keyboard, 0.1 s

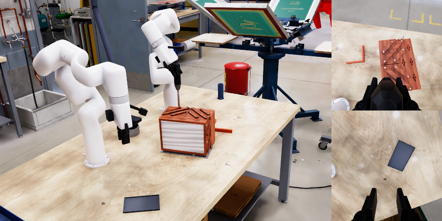R -209 618 1230, 0 100 0, 43 0 -90, 34. L 19 508 1701, 47 85 -24, -46 0 -89, 32. Camera 907, -3 39 92, 100 7 0

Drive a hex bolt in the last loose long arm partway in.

L> x32
